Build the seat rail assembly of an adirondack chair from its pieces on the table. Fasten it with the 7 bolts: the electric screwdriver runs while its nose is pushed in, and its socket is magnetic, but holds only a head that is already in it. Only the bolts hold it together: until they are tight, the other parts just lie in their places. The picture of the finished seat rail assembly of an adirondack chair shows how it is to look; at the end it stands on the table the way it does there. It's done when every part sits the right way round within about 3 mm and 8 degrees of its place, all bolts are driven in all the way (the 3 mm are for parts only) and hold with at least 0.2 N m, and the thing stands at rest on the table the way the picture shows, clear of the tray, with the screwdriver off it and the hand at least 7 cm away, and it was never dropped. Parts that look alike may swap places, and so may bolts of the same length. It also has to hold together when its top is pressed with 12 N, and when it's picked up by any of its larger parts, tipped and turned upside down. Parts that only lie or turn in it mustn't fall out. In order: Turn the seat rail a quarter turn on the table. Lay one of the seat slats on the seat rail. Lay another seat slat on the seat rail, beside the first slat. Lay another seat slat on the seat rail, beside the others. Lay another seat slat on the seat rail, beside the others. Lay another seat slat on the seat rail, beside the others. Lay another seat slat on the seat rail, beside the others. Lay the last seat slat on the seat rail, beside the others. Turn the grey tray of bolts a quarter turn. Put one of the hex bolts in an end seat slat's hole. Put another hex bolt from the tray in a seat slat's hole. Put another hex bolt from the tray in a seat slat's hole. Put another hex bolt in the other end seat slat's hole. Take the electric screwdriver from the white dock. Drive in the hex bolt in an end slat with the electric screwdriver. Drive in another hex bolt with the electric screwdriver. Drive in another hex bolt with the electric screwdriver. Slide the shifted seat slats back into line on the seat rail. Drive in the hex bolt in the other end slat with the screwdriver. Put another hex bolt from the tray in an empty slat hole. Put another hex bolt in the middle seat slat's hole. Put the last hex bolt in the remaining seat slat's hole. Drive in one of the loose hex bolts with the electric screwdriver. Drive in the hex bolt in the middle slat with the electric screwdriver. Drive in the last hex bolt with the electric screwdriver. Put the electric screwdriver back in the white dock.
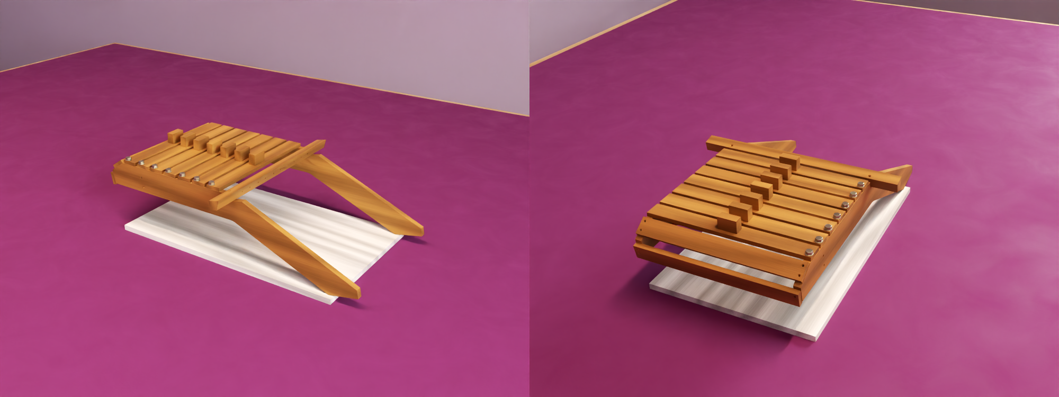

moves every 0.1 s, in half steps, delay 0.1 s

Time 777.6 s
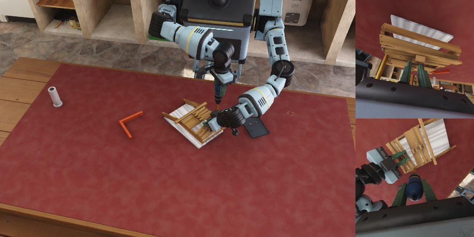C548 R538751517499600501454498589036e475690559 L524787505451570552428501431024e607734528

hold
L501500498
L500490500
L500478500
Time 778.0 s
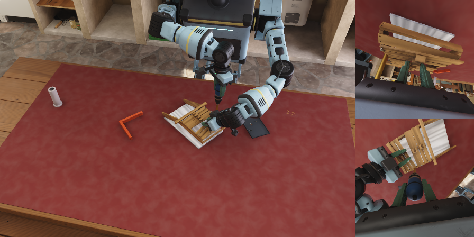C548 R538751517499600501454499589036e475690559 L523787505451570552427500431027e606735528

L506466494
L512464489500500500473
L512482489
L509508492
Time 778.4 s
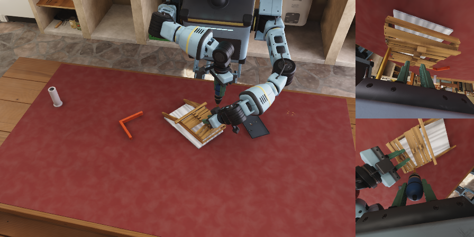C548 R538751517499600501454499589036e475690559 L524781504451570552427500431020e608732527

L504514495
hold
hold
L501500498
